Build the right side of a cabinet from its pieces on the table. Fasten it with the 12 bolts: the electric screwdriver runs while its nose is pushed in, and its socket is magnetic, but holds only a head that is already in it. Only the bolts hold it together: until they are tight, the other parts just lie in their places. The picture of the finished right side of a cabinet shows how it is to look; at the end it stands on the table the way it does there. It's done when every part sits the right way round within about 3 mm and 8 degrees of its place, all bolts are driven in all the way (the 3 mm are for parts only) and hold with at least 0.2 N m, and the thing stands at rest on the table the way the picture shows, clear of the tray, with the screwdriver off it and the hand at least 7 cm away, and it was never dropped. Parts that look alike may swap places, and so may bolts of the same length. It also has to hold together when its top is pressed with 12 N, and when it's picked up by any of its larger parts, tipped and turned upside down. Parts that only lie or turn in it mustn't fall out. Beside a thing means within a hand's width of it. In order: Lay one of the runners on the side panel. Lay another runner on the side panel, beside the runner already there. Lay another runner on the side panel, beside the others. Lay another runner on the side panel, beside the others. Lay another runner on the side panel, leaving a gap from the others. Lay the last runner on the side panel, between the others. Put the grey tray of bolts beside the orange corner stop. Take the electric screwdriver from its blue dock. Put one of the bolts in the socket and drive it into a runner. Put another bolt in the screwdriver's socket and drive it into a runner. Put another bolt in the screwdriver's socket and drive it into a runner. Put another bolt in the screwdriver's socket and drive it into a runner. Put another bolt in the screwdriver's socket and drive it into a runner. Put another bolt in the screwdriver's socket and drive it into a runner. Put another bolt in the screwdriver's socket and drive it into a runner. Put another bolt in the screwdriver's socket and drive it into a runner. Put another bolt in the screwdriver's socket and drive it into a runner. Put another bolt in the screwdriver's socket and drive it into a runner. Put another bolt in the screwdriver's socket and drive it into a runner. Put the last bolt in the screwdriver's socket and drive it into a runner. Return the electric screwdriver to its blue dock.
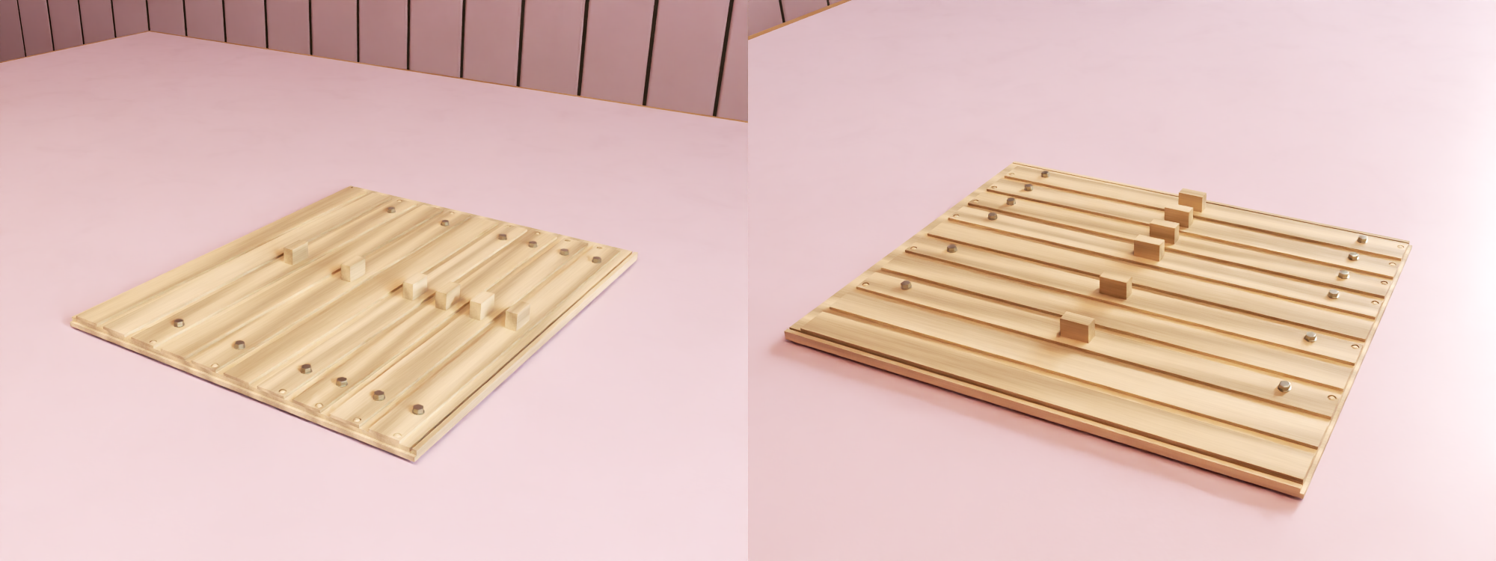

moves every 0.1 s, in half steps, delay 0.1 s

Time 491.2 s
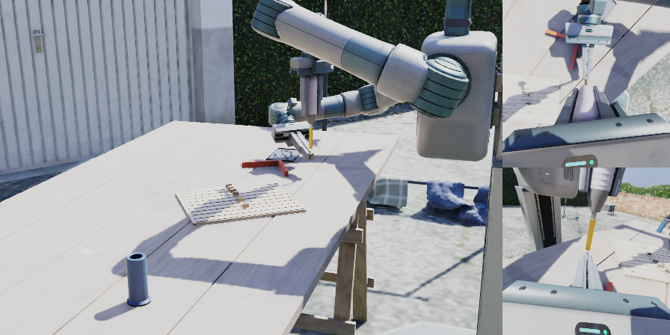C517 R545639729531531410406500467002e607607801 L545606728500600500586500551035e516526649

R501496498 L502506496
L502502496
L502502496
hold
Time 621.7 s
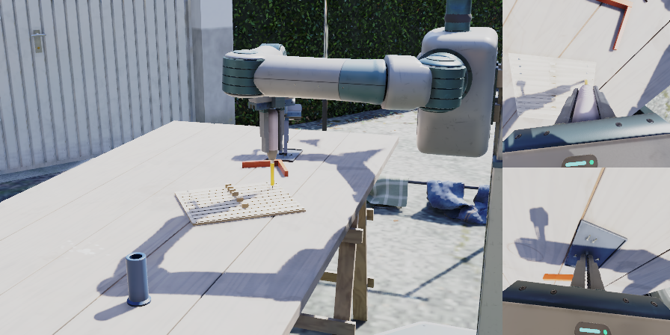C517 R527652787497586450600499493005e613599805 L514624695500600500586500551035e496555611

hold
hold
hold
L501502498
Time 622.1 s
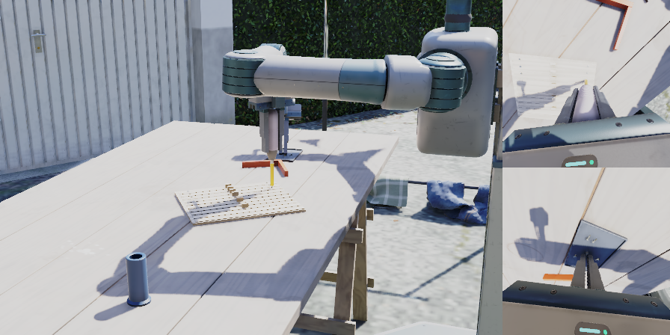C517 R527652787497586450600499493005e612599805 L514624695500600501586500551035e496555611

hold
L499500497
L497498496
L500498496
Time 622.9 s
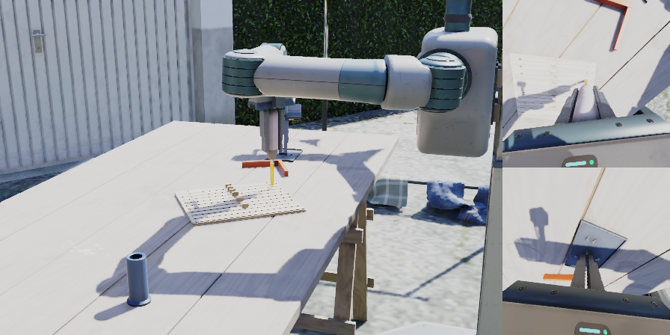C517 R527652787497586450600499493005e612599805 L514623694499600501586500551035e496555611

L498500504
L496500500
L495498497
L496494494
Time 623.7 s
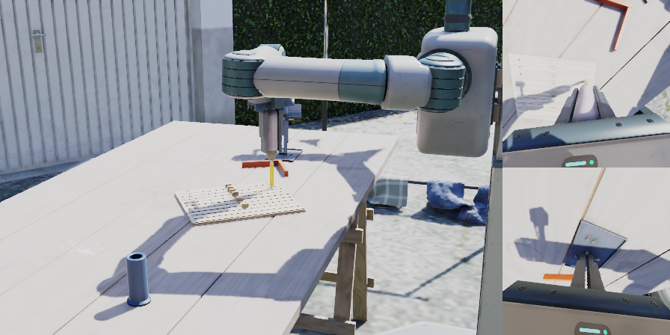C517 R527652787497586450600499493005e613599806 L513624695500600501586499551035e496555611

L504496502
hold
L497496501
hold
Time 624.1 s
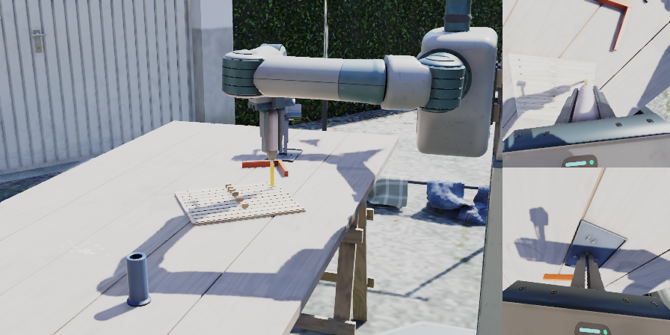C517 R527652787497586450600499493005e613599806 L514624695500600501586500551035e496555612

L497496496
L501496494
hold
L502498496
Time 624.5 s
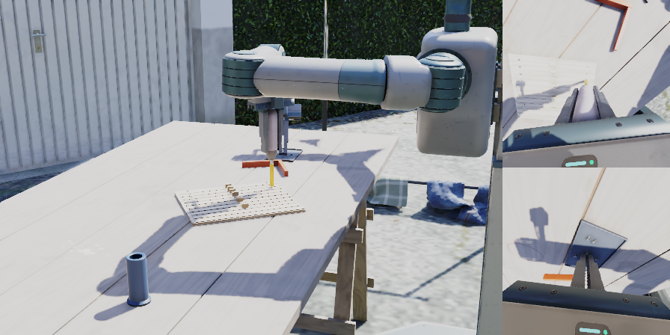C517 R527652787497586450600499493005e613599806 L513624695500600501586499551035e496555611

L501500498
hold
hold
hold
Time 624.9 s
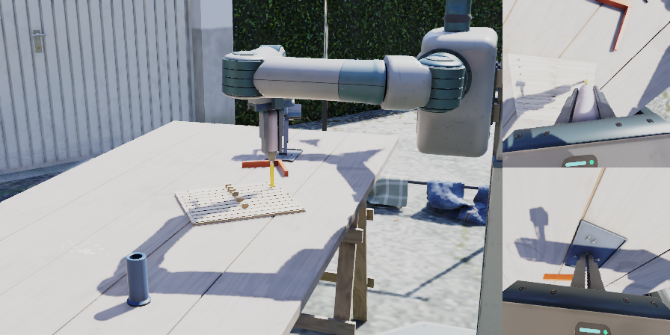C517 R527652787497586450600499493005e613599806 L513624695500600501586499551035e496555611

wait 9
R501498498 L501498498
R501496498 L500502500
R500496500 L498506499
L497508496
L498510495
R499498497 L501510494
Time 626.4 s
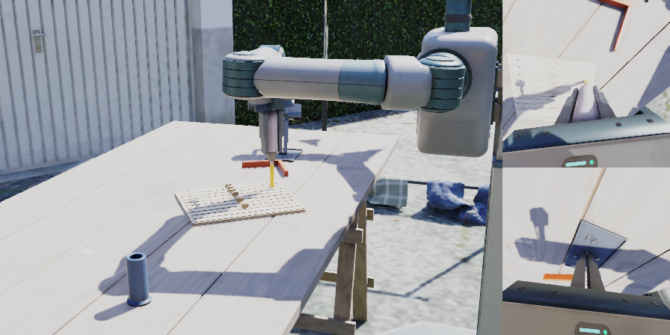C517 R527652787497586450600499493005e612599805 L513625695501600500586499551035e496556612

L503510495
L504510497
R500498500500500500504 L503508499
R501498498500500500504 L500508500
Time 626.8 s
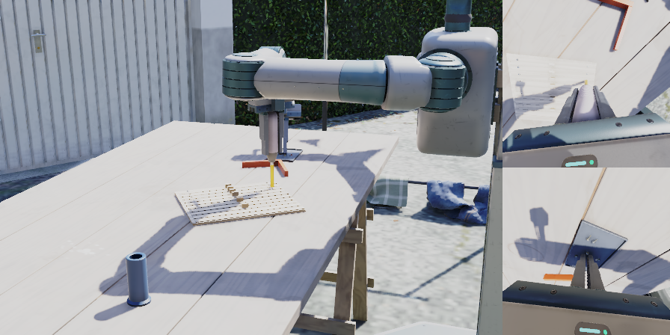C517 R526652787497586450600499493005e612599805 L514625695500600501586499551035e496556611

R501498498 L498508499
L499508497
R501498498500500500491
L502508496
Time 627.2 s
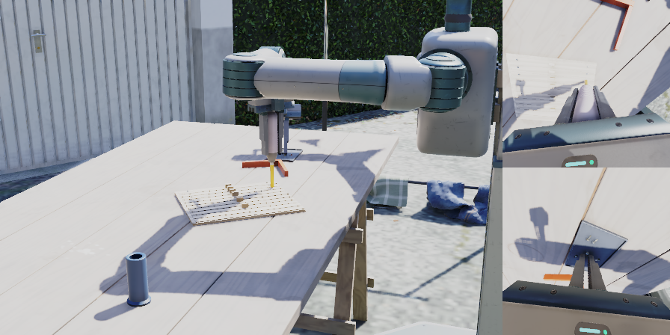C517 R526652787497586449600499493009e612599805 L513626695501600500586499551035e496556612

hold
L502508496
hold
hold
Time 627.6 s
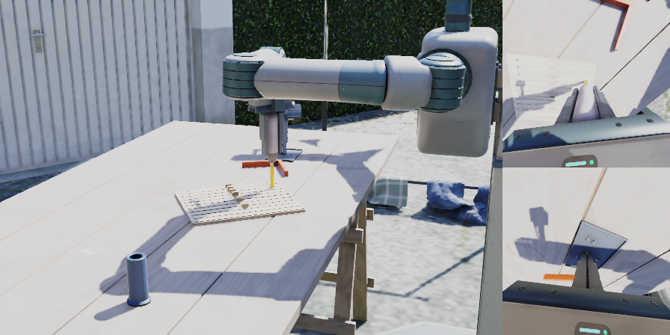C517 R526652787497586449600499493002e612599805 L514626695500600501586499551035e496556612

hold
hold
hold
L500508496
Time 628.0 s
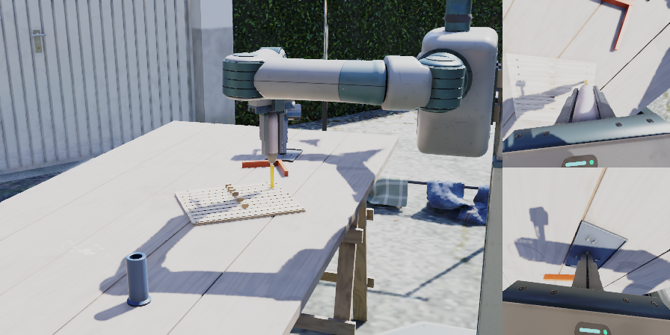C517 R526652787497586449600499493002e612599805 L514626695500600501586500551035e496557612

hold
hold
hold
hold
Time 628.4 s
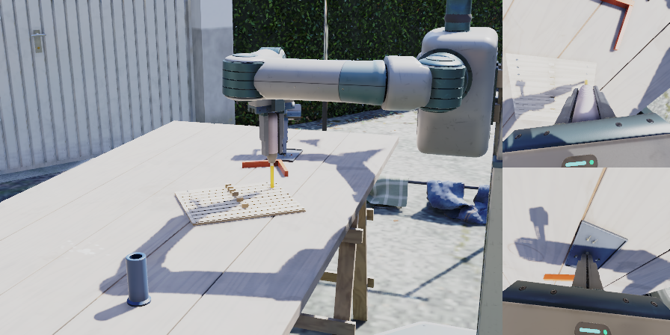C517 R526652787497586449600499493002e612599805 L514626695500600501586499551035e496557611

R501496498
R501494498 L499508497
R501490498
R501488498
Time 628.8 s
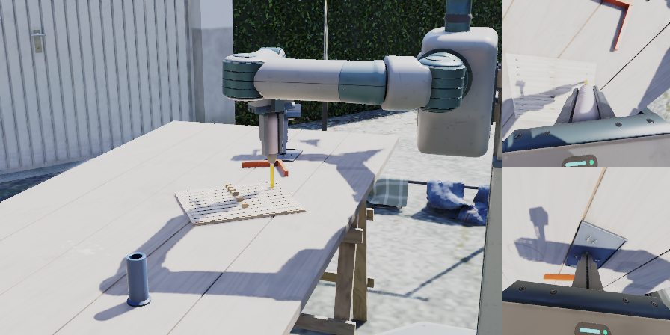C517 R526652787497586449600499493002e612599805 L514626695500600501586499551035e496557611

R500484500
R500482500
R500482500
R501486498
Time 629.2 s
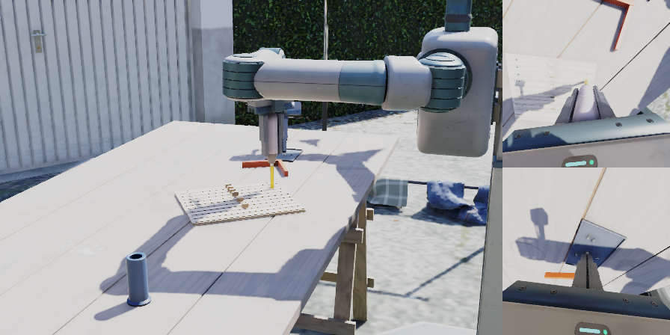C517 R526650787497586449600499493002e612598806 L514626695501600501586499551035e496557611

hold
R499494497
hold
hold
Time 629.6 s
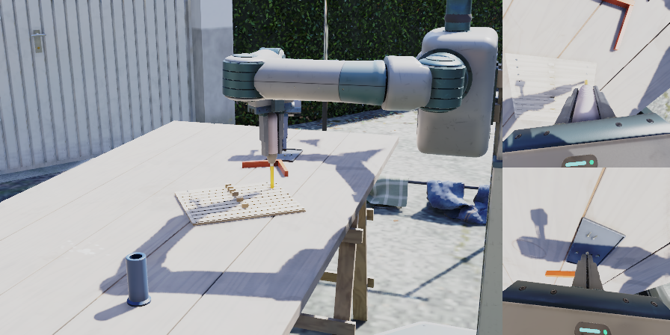C517 R526649787497586449600499493002e612597806 L514626695501600501586499551035e496557611

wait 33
R501490498 L500504496
R504482497500502500500 L501502498
R505472489497512492500 L504498500496500507500
R508470479494524481500 L509498504490500511500
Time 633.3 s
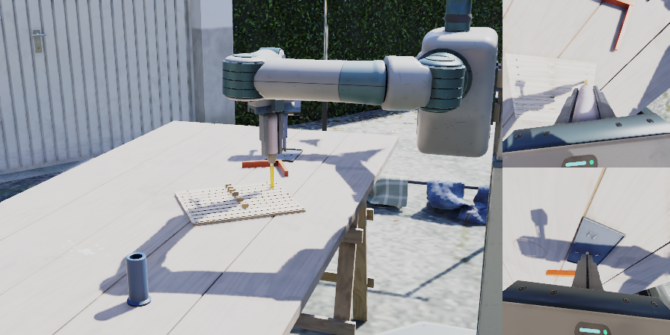C517 R526648787497586449600499493002e612597806 L514626695501600501586499551035e496557611

R512472462490546462500 L516500512481502520500
R516478445485564445500 L524502519473502527500
R519484434483580431500e487502496 L529506523469502531500
R523486427483586422500 L531508527467500535500e547470635
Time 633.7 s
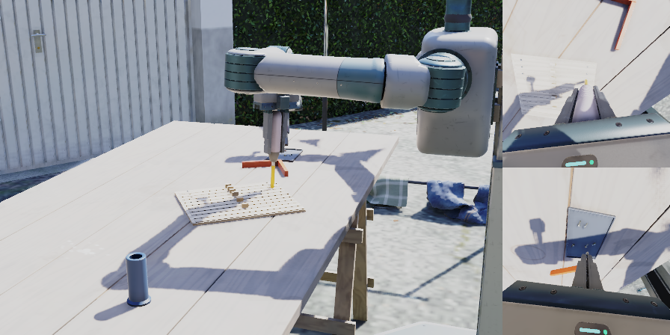C517 R528643783500584446594481471002e611596806 L516626697492599492586511550035e498553621

R524488425486590415500 L530510526468500533500e554464634
R522490424488588411500 L526510524470500530500e562456627
R521490426490586408500 L520504519478500522500e554456598
R522494424492584404500 L516498512486500515500e544462569
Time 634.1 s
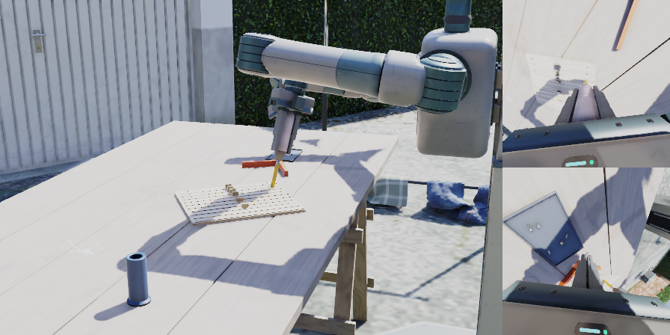C517 R531641771508577437550442436002e611596806 L521627702474593473582536545035e506547644

R521492426494580403500 L516482512495500506500e532458538
R521492426498578401500 L522462518503500499500
R523492427501574398500 L537444534512500490500
R525490427502572396500 L551430550521500481500
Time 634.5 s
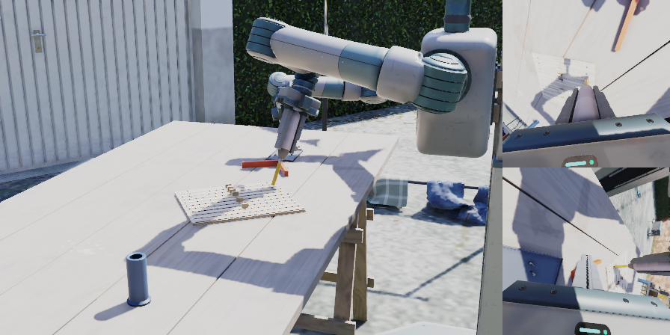C517 R535641758517568428479431430002e609598805 L523626705469589467579544543035e513539653

R523492427505568395500 L564422565529500474500e499472488
R521492426507564396500 L572418571534500468500
R523494422506552407500 L576416576535500466500
R525496423506542425500 L575420573535500466500
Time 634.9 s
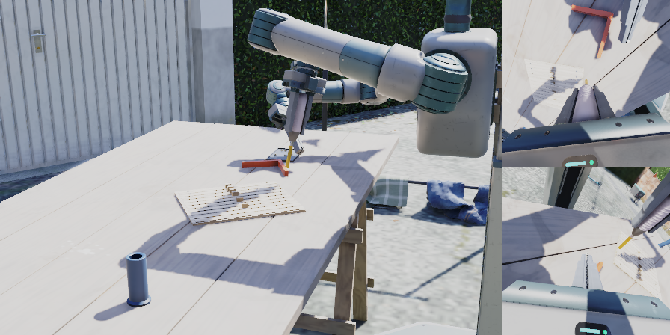C517 R539640746525557422421465450002e607599803 L533614715481596480584527548035e513534652

R526496426504526451500 L564436561529500472500
R525496432503516472500e504504502 L548456544523500480500
R520496445 L528482525513500487500
R513496460 L513498509
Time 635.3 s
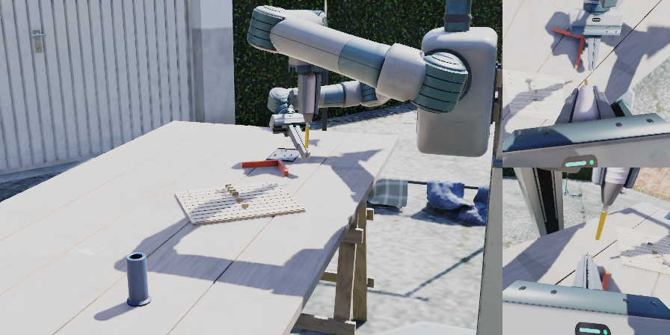C517 R543640734528551419406498466002e608600803 L543603727497600498586504551035e512533650

R507496477 L506506501
R504498487 L504506497
hold
hold
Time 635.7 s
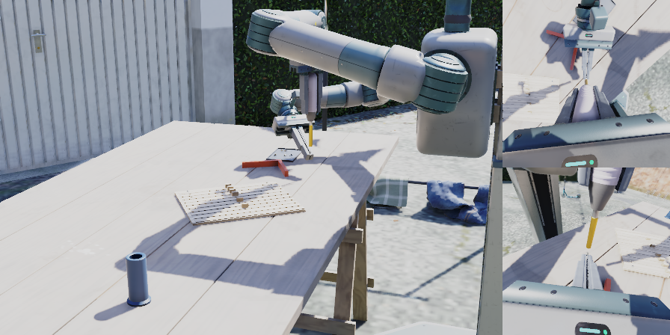C517 R545639729528550418406500467002e608600803 L545603728500600500586500551035e512535650

L501496498
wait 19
L502498496
R501496498 L502506496
R500496500 L502512496
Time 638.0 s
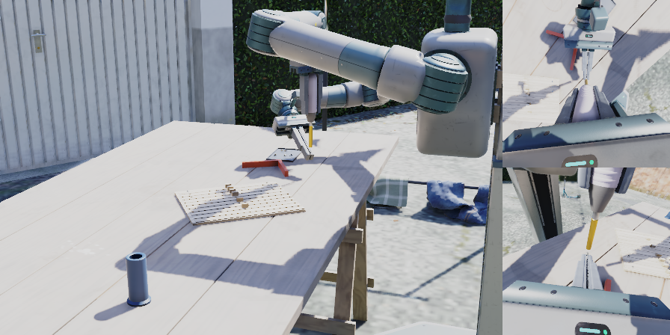C517 R545639729528550418406499467002e608600803 L545604728500600500586500551035e512535650

R499498502 L502516496
R501496503 L502514496
L502512496
R501498498 L501506498
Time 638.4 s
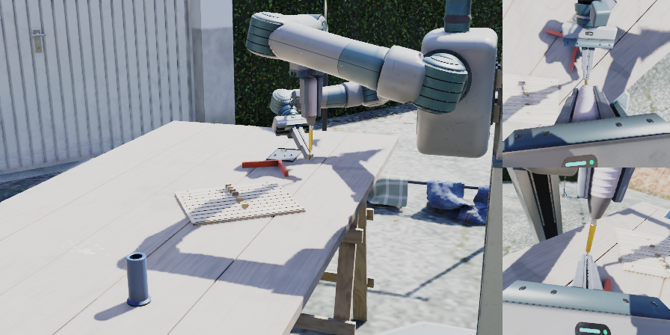C517 R544639729528550418406499467002e608600803 L545607728500600500586500551035e511537650

L501504498
R501494498 L501504498
R502494496
R503492495 L502502496
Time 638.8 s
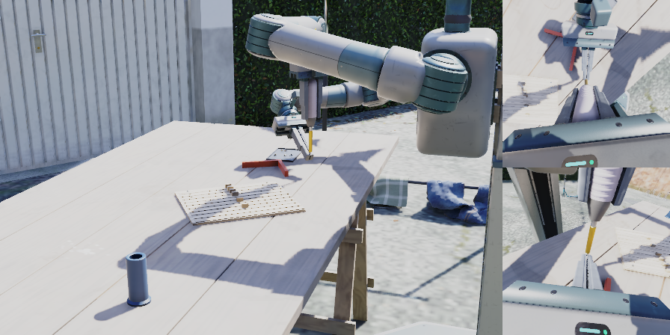C517 R544640730528550418406499467002e608600803 L545608728500600500586499551035e511538650

R503492495
R503492495
L502500496500500500500
R504494497501500498500 L502500496
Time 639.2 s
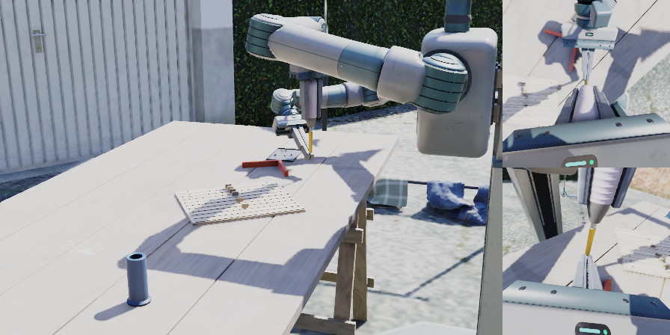C517 R545639729528551418406499467001e609600803 L545608728500600501586499551035e511538650

R503494499508500502500
R500494500513500504500
R499494502519500507500
R499494502521500508500
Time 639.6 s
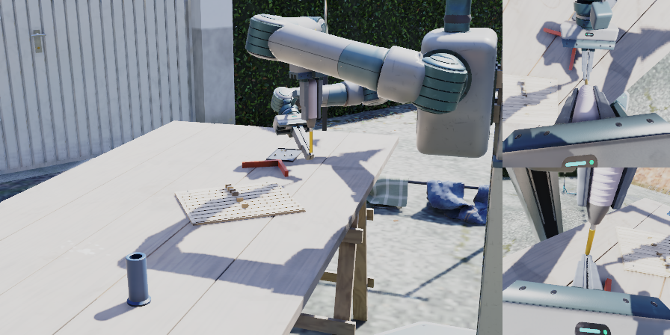C517 R545639729527554420406500467001e609599804 L545608728501600500586499551035e511538650

R501494503521500506500 L503500499
R501494503517500506500
R499494502512500504500
R500494500507500504500 L502498496
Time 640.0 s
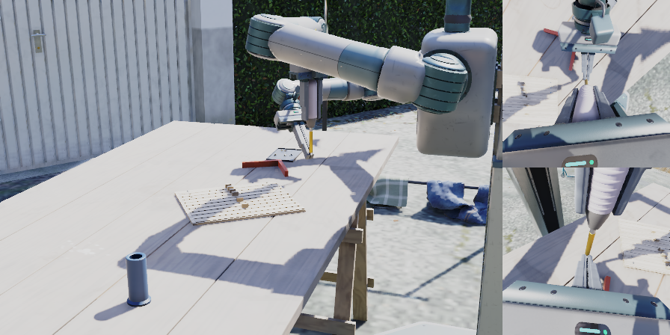C517 R545639730525565428406500467001e608595805 L545608728500600501586499551035e511538650

hold
hold
hold
hold
